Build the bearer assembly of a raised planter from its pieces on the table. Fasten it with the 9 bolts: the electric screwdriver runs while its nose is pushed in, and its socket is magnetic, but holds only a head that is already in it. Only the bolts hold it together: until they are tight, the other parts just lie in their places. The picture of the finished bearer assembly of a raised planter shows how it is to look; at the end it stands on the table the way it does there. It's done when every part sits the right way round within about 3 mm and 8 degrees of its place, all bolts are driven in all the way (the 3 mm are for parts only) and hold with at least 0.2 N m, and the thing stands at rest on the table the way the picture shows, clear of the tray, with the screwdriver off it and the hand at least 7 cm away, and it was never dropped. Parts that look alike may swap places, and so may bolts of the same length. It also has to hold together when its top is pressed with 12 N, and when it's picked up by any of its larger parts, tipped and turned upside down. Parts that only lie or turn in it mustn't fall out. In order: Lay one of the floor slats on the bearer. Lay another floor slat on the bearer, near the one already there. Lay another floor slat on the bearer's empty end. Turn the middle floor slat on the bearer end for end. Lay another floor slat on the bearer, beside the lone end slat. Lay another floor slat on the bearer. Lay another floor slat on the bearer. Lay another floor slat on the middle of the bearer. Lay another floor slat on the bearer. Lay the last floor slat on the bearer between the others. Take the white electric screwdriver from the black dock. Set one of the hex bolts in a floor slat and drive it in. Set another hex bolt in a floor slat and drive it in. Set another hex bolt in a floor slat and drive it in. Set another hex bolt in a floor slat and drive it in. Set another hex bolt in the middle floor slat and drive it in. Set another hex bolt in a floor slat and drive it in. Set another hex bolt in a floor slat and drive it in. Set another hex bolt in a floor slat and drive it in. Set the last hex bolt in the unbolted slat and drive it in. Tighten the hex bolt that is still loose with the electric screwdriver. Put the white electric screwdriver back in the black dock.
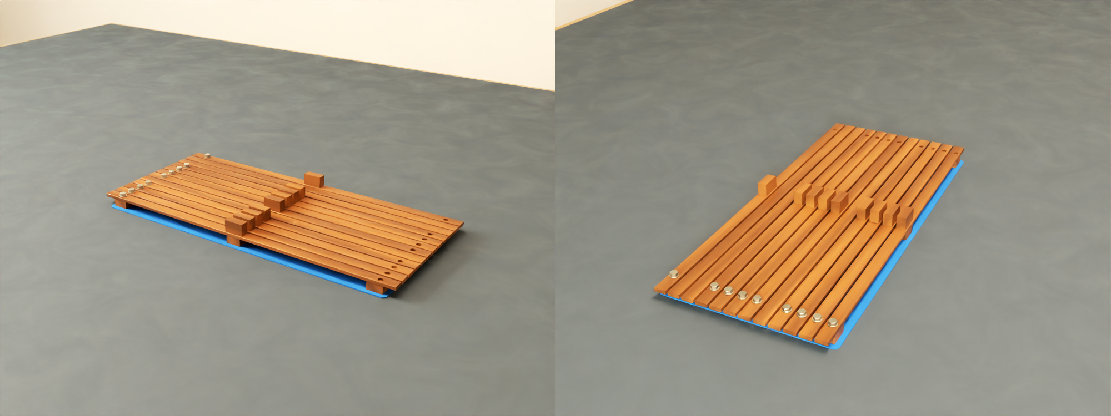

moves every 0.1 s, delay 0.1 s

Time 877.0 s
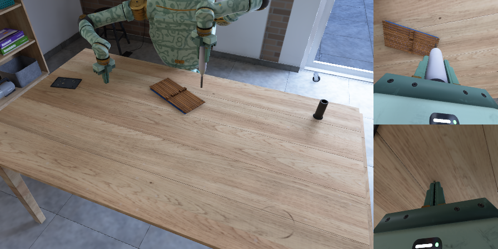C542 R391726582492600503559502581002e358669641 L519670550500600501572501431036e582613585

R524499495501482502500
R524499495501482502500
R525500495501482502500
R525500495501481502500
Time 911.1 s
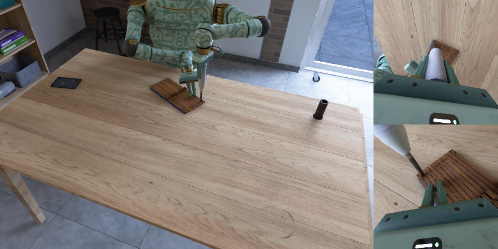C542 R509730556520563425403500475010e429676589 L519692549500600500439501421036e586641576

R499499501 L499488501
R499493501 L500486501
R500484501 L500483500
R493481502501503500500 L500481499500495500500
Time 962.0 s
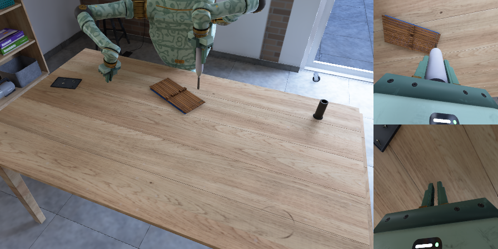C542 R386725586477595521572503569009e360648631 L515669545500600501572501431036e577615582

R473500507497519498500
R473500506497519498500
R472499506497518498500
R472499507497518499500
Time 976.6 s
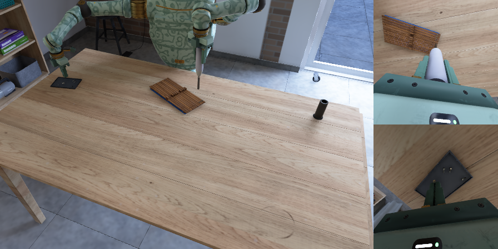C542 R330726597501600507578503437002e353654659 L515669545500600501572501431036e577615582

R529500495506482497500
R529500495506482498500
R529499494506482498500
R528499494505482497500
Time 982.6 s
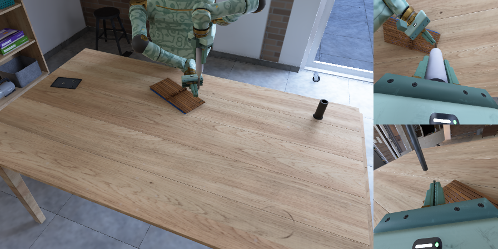C542 R514720545522521405403500477002e441670588 L515669545500600501572501431036e577614582

hold
hold
hold
hold
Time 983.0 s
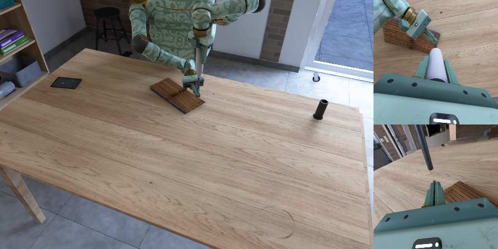C542 R515720544524520405403499475002e440670588 L515669545500600501572501431036e577615582

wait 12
L500499501
L500504501
L500509500
L500511500
L500510501
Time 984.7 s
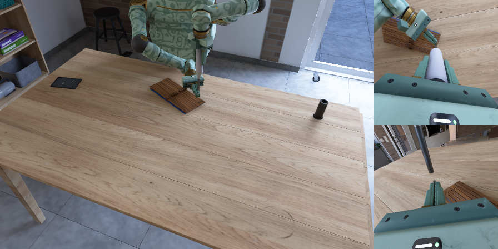C542 R515720544524520405403499475002e440670588 L515672545500600501572501431036e577616581

L500508502
R500498501 L500506501
L500503501
L500501501500502500500
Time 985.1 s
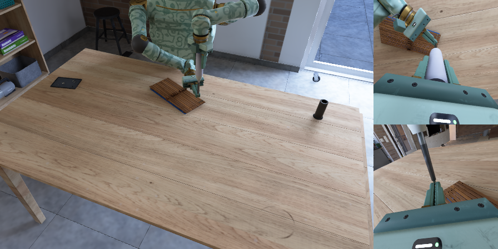C542 R515720544524520405403499475002e440670588 L515676545500600501572501431036e578618580

R500499501500500500500 L500500500500509500500
L500500500500516500500
L501500500500519500500
L502499501499520500500
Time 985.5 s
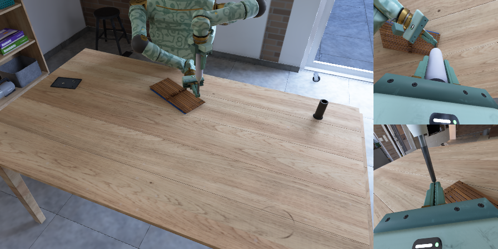C542 R515720544524521405403499475002e440670588 L515676545500600501557501418036e578620579

L501499502499519500500
L500499503500519499500
L498499502500520499500
L498500501500520500500
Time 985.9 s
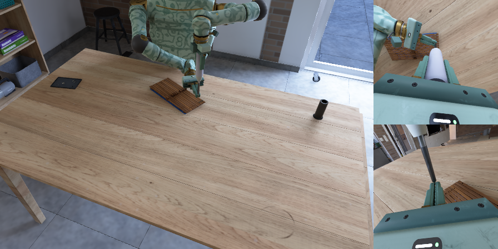C542 R515720544524521405403499475002e440670588 L515676545500600501535501406036e579623578

R499499500 L499498500500520500500
L500498499500519500500
L500498499500519500500
L501499500500519500500
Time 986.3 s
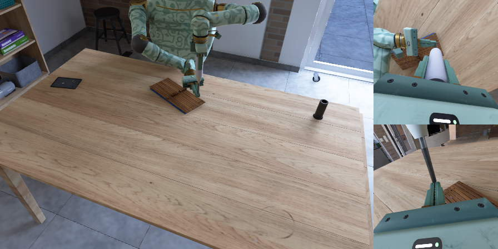C542 R515720544524521405403499475001e440670588 L515676545500600501502501400036e579626577

L502499501499519500500
L502498502499520500500
L500498502500520499500
L499499502500520499500
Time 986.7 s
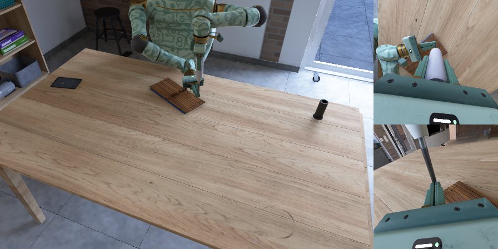C542 R515720544524521405403499475001e440670588 L516676545500600501473501404036e580629576

L499499502500519499500
L500498501500519500500
L500498501500519500500
L500499501500518500500
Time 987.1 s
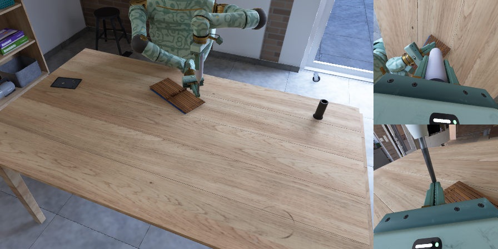C542 R515720544524521405403499475002e440670588 L515677545500600501450500413036e580632575

L500499501500511500500
hold
hold
L500498501
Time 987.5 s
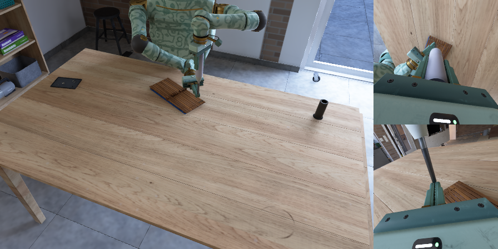C542 R515720544524521405403499475001e440670588 L515677545500600501439500421036e580633575

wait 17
R500500501500500500515
R500500501500500500508
hold
hold
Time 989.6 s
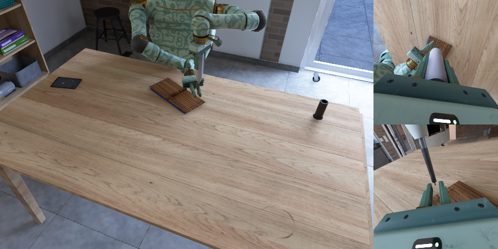C542 R515720544524521405403499475009e440670588 L515677545500600501439501421036e580633575

R500499503
R498499509e492511502
R495500514502500500500
R492503515507500501500e486506501
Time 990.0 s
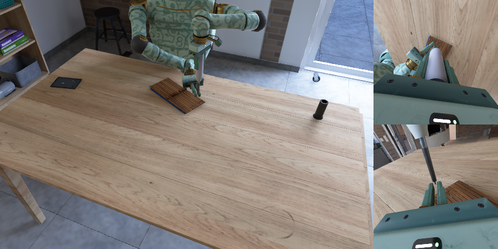C542 R514720548524522406403500475009e437673588 L515677545500600501439500421036e580633575

R491506513512500503500
R490508509516500504500
R490508506517500504500 L500501501
R490508505517500504500 L500507501
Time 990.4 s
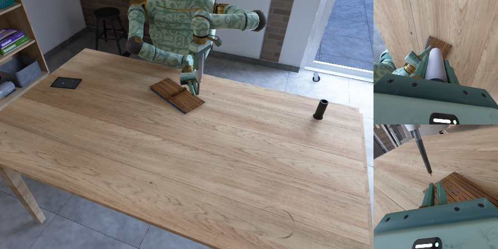C542 R510723551523539411403500475009e432670587 L515677545500600501439500421036e580633575

R490508506517500504500 L500513501
R490509506516500504500 L501517501
R492508505513500503500 L501517502
R495509503507500502500 L501515502
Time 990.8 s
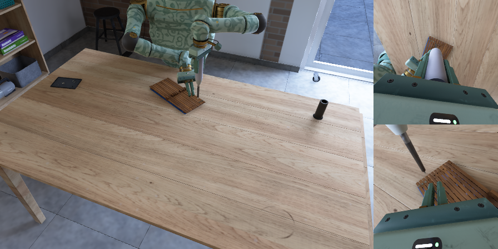C542 R506727553520560423403500475009e428665587 L515684545500600500439500421036e581638574

R498507502 L500511501
R500504502 L500505501
hold
hold
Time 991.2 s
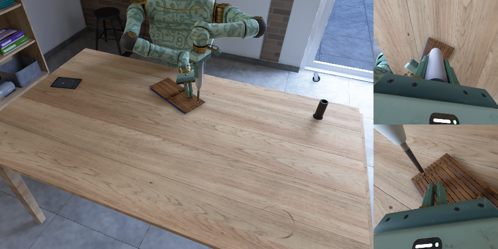C542 R505729554519564425403500475009e428666587 L516688545500600501439500421036e581640574

hold
hold
hold
L500498501
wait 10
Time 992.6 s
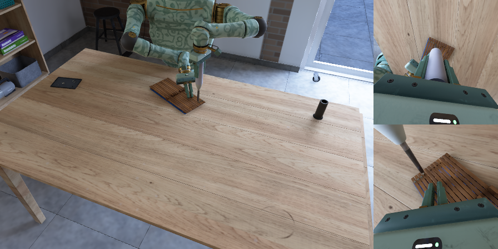C542 R505729554519564425403500475009e428666587 L516688545500600501439501421036e581640574

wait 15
L500499501
L500501501
L499502501
L499501501
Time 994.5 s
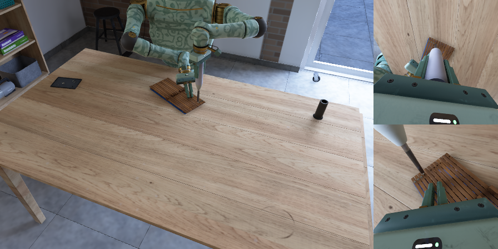C542 R505729554519564425403500475009e428666587 L516689545500600501439500421036e581641574

L500500501
L500500501
L500500500
L500500500
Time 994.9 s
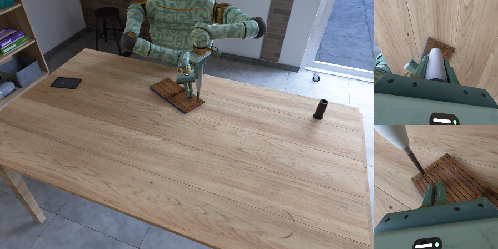C542 R505729554519564425403500475009e428666587 L515690545500600501439500421036e581641573

hold
L500500501
L500500501
L500500501
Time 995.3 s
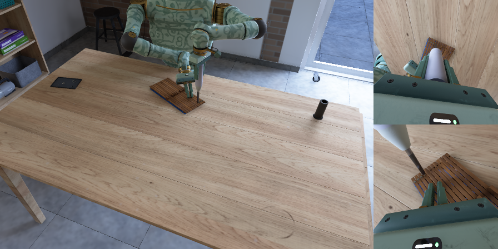C542 R505729554519564425403500475009e428666587 L515691545500600501439500421036e581642573

L500500501
L500498501
hold
hold
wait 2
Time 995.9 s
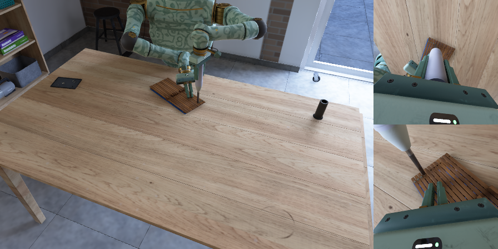C542 R505729554519563425403500475009e428666587 L515691545500600500439500421036e581642573

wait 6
L500499501
hold
L500500501
L500501501
hold
hold
hold
hold
L500501501
hold
hold
L500501500
L500502500
hold
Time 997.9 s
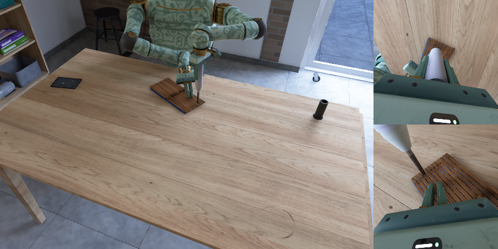C542 R505729554519563425403500475009e428666587 L515691545500600501439500421036e581642573

hold
L500501501
hold
hold
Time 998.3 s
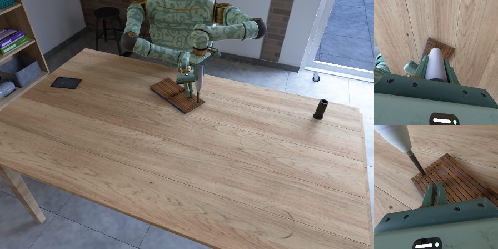C542 R505729554519563425403500475009e428666587 L515691545500600501439500421036e581642573

L500502500
hold
hold
hold
L500502500
